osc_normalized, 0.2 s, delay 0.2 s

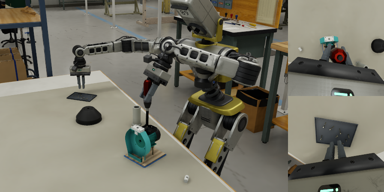R 359 -620 62, -1 0 -100, 78 -63 -1, 11. L 498 75 250, 50 -13 -86, -26 -97 0, 30. Base. Camera 1278 920 724, -62 -68 -38, -74 67 1

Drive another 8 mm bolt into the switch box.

[-0.008, 0.000, -0.022, 0.004, -0.003, -0.325, 0.80, 0.000, 0.000, 0.000, 0.000, 0.000, 0.000, 0.63, 0.000, 0.000, 0.000]
